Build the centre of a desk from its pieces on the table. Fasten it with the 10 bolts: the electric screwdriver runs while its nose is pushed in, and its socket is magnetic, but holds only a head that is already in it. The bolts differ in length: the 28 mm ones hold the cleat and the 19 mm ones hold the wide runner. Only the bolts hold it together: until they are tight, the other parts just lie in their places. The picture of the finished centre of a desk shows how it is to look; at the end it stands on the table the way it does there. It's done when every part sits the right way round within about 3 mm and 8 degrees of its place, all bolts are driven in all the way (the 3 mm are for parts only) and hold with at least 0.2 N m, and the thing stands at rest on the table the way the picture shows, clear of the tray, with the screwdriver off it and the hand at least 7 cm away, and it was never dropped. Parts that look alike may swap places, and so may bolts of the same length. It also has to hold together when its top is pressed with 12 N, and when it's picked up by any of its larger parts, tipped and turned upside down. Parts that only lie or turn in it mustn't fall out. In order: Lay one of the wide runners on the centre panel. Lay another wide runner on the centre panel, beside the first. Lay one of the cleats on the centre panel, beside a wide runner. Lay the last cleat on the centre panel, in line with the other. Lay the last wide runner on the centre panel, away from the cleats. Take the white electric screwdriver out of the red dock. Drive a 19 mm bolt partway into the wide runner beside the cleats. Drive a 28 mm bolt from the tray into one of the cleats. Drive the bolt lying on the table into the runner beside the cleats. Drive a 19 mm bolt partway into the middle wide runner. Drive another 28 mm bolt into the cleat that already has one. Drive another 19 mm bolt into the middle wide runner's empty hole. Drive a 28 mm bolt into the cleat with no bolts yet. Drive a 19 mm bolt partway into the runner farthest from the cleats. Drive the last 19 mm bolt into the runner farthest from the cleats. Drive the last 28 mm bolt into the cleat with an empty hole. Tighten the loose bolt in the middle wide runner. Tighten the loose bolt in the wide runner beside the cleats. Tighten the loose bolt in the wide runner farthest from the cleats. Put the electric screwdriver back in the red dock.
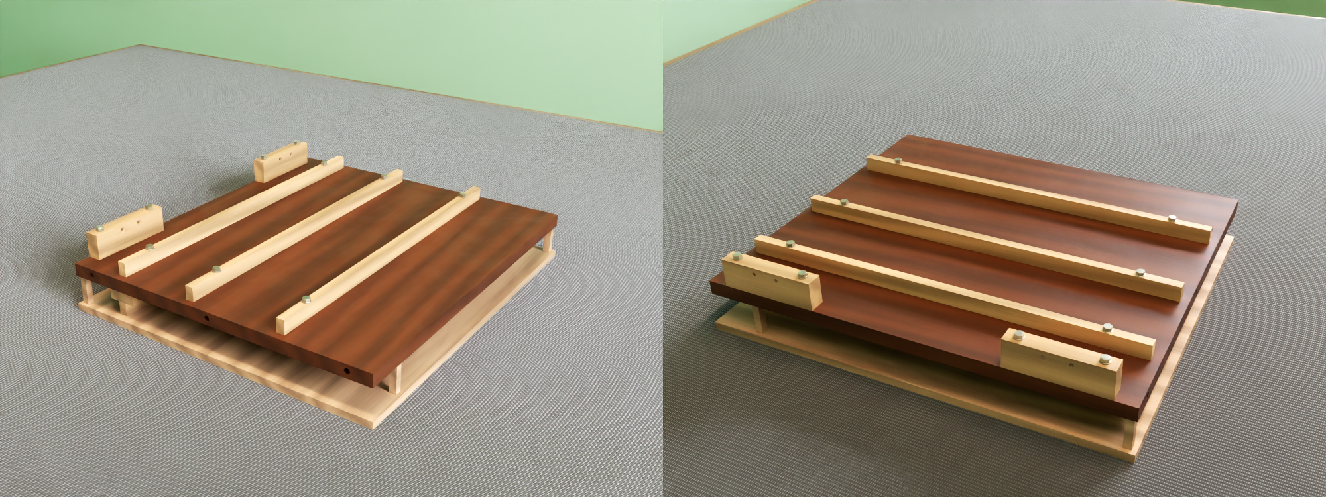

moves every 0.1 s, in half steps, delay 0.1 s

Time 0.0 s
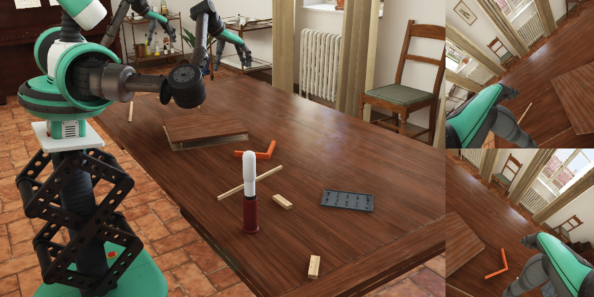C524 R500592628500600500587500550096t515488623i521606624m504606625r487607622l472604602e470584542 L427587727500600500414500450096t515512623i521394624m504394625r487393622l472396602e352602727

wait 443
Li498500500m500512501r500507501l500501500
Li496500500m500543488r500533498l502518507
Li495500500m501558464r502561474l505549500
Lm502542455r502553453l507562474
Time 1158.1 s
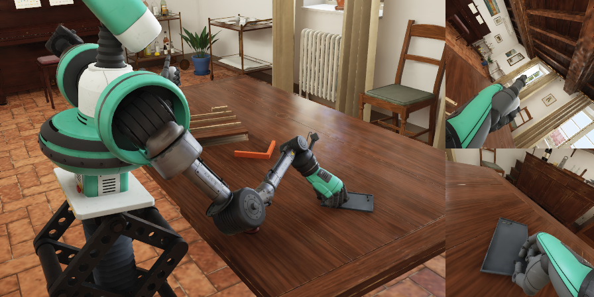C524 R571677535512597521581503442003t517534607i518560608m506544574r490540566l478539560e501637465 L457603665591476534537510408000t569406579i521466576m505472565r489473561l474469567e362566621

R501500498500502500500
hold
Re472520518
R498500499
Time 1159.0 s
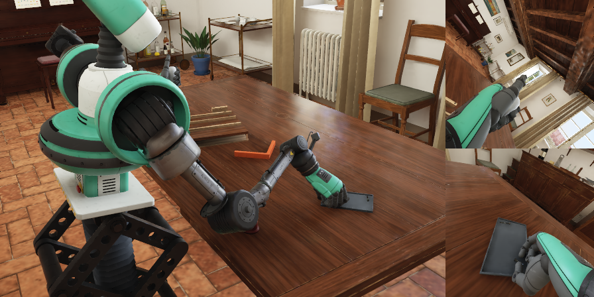C524 R571678534512597521580503441002t517534607i518560608m506544574r490540566l478539560e498640469 L457603665591476534537510408000t569406579i521466576m505472565r489473561l474469567e362566621

hold
R500498500
R498494499
R497490501502500501500
R494486504504500501500
R494488506503500503500
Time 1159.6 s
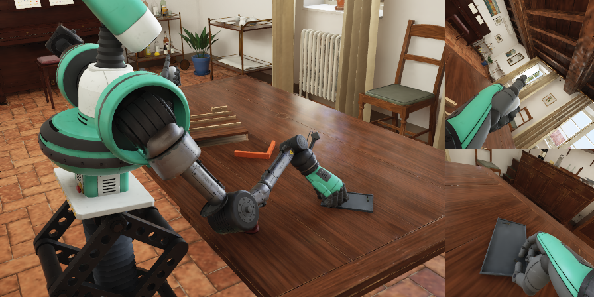C524 R571677535512597521580503440002t517534607i518560608m506544574r490540566l478539560e498640468 L457603665591476534537510408000t569406579i521466576m505472565r489473561l474469567e362566621

R494492506503500503500
R494494504
hold
hold
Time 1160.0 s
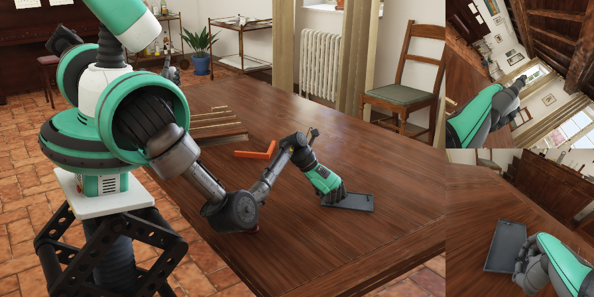C524 R570675536510597523580506441002t517534607i518560608m506544574r490540566l478539560e498640469 L457603665591476534537510408000t569406579i521466576m505472565r489473561l474469567e362566621

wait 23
R501500498
R503502497
R506504496
R506506496
R504508495
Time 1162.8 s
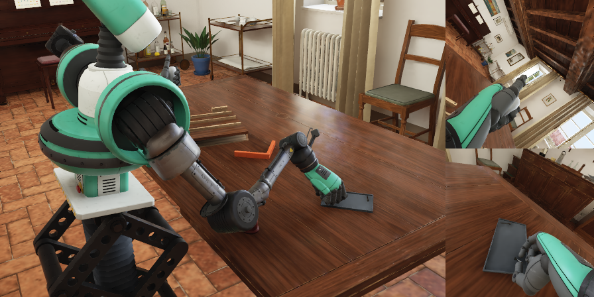C524 R570675536510597523580506441002t517534607i518560608m506544574r490540566l478539560e498640469 L457603665591476534537510408000t569406579i521466576m505472565r489473561l474469567e362566621

R501510496
R498510499
R498510499
hold
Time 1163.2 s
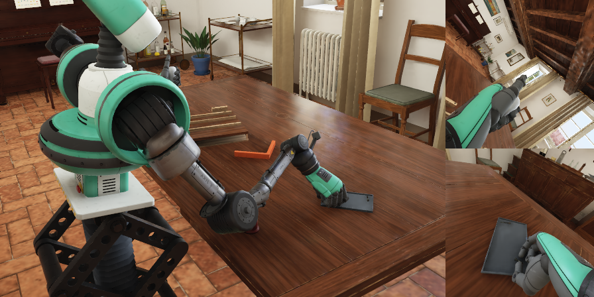C524 R571677535510597523580506441002t517534607i518560608m506544574r490540566l478539560e497640469 L457603665591476534537510408000t569406579i521466576m505472565r489473561l474469567e362566621

R500504500
R500504500
R500500500
Ri499500501
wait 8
Ri499501500
hold
hold
hold
R498502499
R498504499
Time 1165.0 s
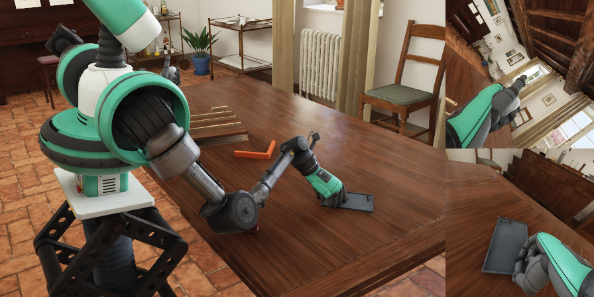C524 R571678535511597523580505441002t517535607i518560607m506544574r490540566l478539560e497640469 L457603665591476534537510408000t569406579i521466576m505472565r489473561l474469567e362566621

hold
R501506498t500501499i500499500
Rt501507496i501493497m500500498r500500498l501500498
Rt502513493i503488494m500500497r500500497
Rt502515492i503487493m500500497r500500497l501500497
Rt501511495i501491495m500500497r500500497
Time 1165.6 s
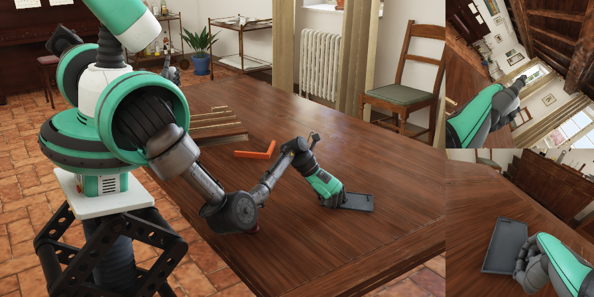C524 R571678535510597523580505440000t518540603i520554605m506544572r490540564l479539558e497640469 L457603665591476534537510408000t569406579i521466576m505472565r489473561l474469567e362566621

R498502499t501511494i501490494m500500497r500500497l501500497
R498504499t502510494i502491494m500500497r500500497
R500506500t501505497i500494497m500500497r500500497l500500498
Rt501500499i500499499m500500497r500500497l500500498
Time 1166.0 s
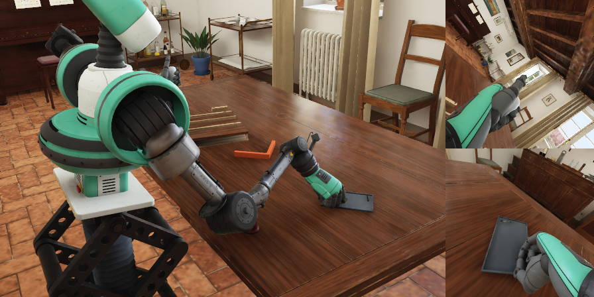C524 R571678535511597523580505441000t518541604i519554606m506544568r490540561l480539555e497640469 L457603665591476534537510408000t569406579i521466576m505472565r489473561l474469567e362566621

Rt501500500m500500497l500500498
Rt501503498i501497498m500500497r500501498l500501498
Rt501509495i502492496m500501498
Rt501512493i502490494l500501499
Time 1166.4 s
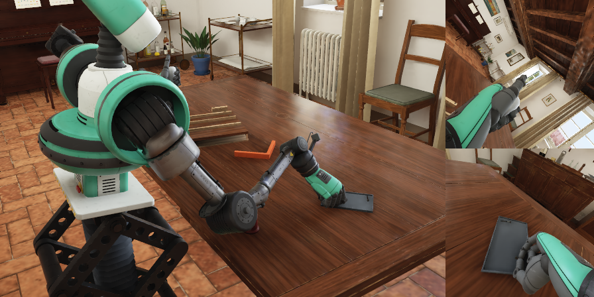C524 R571678535511597523580505441000t519540604i519554605m506544564r491540558l479540553e497640469 L457603665591476534537510408000t569406579i521466576m505472565r489473561l474469567e362566621

Rt501513493i501488494r499501499l500501499
hold
Rm500500499r499502499l500501499
Rt503513492
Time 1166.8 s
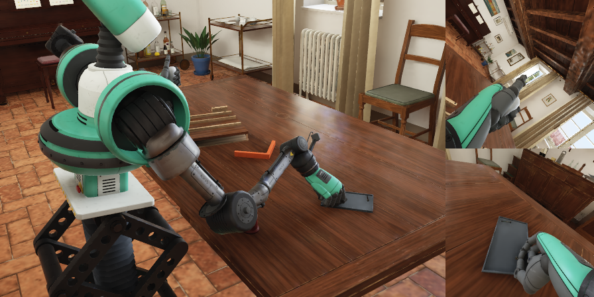C524 R571678535511597523580505441000t517541604i519554606m506545563r490541557l478541551e497640469 L457603665591476534537510408000t569406579i521466576m505472565r489473561l474469567e362566621

Ri503488492
hold
Re437532552
hold
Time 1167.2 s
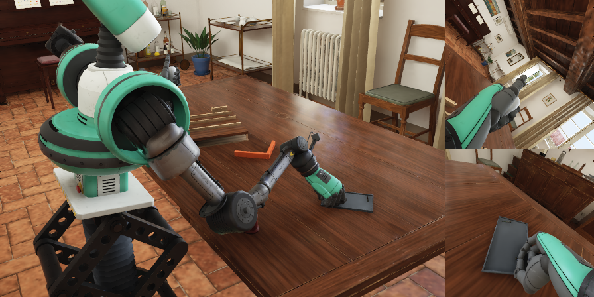C524 R571678535511597523580505441000t517541604i519554606m506545562r490543556l478542551e497640469 L457603665591476534537510408000t569406579i521466576m505472565r489473561l474469567e362566621

hold
hold
hold
hold
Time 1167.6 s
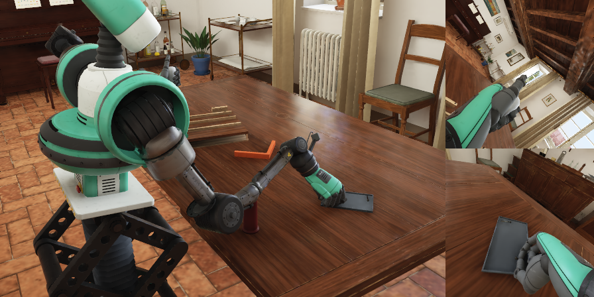C524 R571678535511597523580505441000t517541604i519554606m506545562r490543556l478542551e489644475 L457603665591476534537510408000t569406579i521466576m505472565r489473561l474469567e362566621

hold
R499506497
R499498497
R499488497e510496489
R501480498
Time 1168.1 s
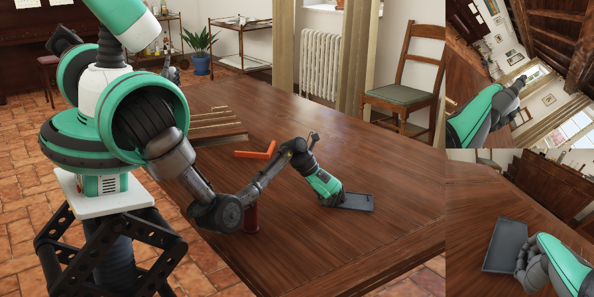C524 R570678535510597523580505441000t517541604i519554606m506545562r490543556l478542551e489644475 L457603665591476534537510408000t569406579i521466576m505472565r489473561l474469567e362566621

R501478498e517492489
R500484500
hold
hold
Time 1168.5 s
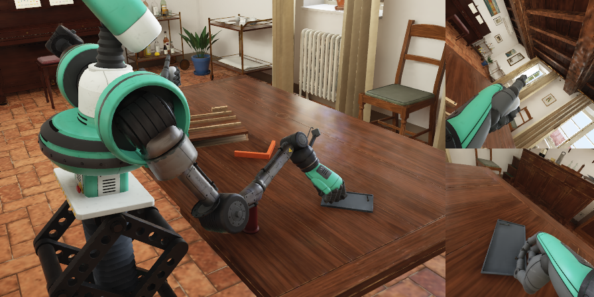C524 R571674535511597523580505441000t517541604i519554606m506545562r490543556l478542551e492643473 L457603665591476534537510408000t569406579i521466576m505472565r489473561l474469567e362566621

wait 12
R500498500 L503498497
R499492502e508496494 L513498494498500499500
R500486506503496499500 L529498489495498496500
R500480513507490498500 L550500480490496492500
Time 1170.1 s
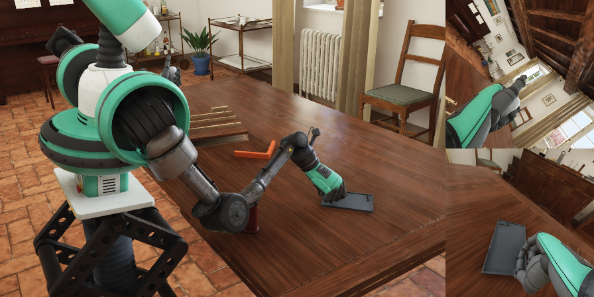C524 R571674535510597523580506441000t517541604i519554606m506545562r490543556l478542551e493643473 L458603665591476534537510408000t569406579i521466576m505472565r489473561l474469567e362567621

R498480523510486495500 L568502471487496489500
R497482533513480492500 L583502464486496486500
R495486543516474491500 L592504463484496486500
R494488547520472490500t503513493 L596506464482494485500
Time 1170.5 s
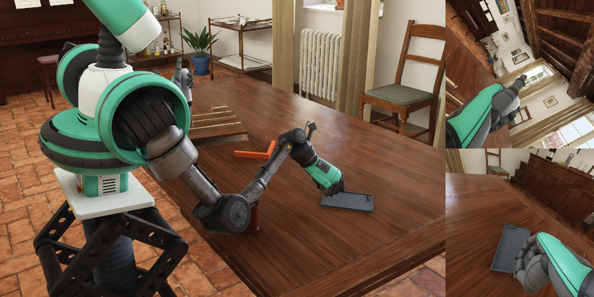C524 R570670540511595530586506449000t517541604i519554606m506545562r490543556l478542551e493643471 L471604660588471538540499408000t569406579i521466576m505472565r489473561l474469567e367583625

R496490547520472490500 L594508463482494485500
R497490545520472490500e500500483 L591506458482496485500
R497490545520470490500t503513492 L592504456484496486500
R497490545520470490500 L591502458484494486500e607572474
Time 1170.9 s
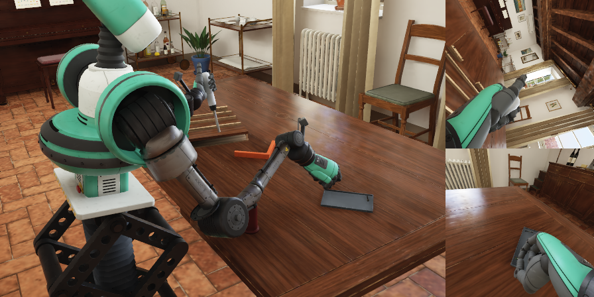C524 R569668551509589545595506469000t517541605i519554606m506545562r490543556l478542551e492644469 L491605652582466546542482411000t569406579i521466576m505472565r489473561l474469567e384608626

R498492546520470490500 L593502461482494485500
R498492546520472490500 L596500464482496485500
R498494546520472490500 L598502465482496485500
R498494546521470488500 L599500461482496485500e612522453
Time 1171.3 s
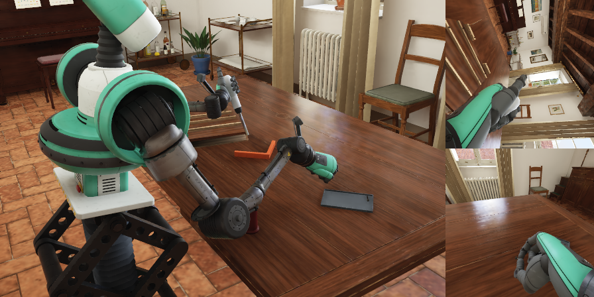C524 R568666561504581559600502491000t517541605i519554606m506545562r490543556l478542551e492643467 L511606645576463553543467416000t569406579i521466576m505472565r489473561l474469567e408622619

R498494546521470488500 L598498458482496485500
R498492548520470490500 L596498458482496485500
R496490552520472490500 L586500461484496486500
R496490552520472490500 L570502470485496488500e575486450
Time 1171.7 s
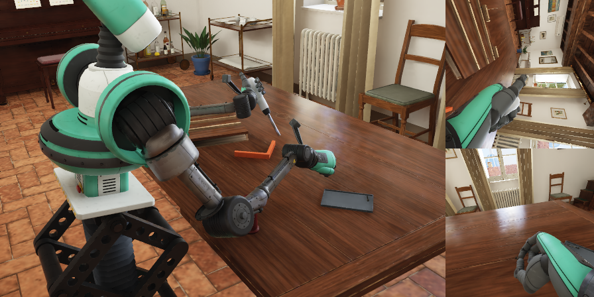C524 R568664572496572570599494512000t517541605i519554606m506545562r490543556l478542551e495641467 L532606637569461561541452422000t569406579i521466576m505472565r489473561l474469567e432626607

R498492552520470490500 L550502480488498492500
R500492549520470490500 L527502490491500495500
R499494544519472490500 L511502498
R502494537516476491500
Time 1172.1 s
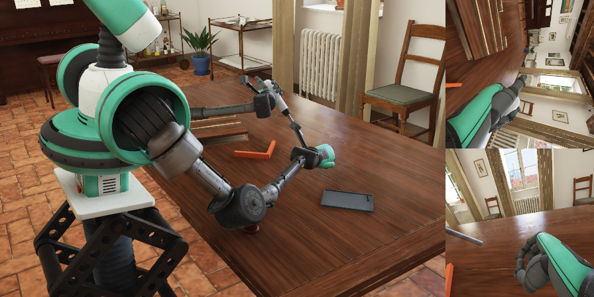C524 R567662584484561577594484531000t518541605i519554606m506545562r490543556l478542551e503636470 L543607632565460565539444427000t569406579i521466576m505472565r489473561l474469567e444623598

R504494531515480493500 L500498500
R504492529513482492500
R501492534513480492500i503487491 L498500499
R497492533513482492500 L501502498498500499500
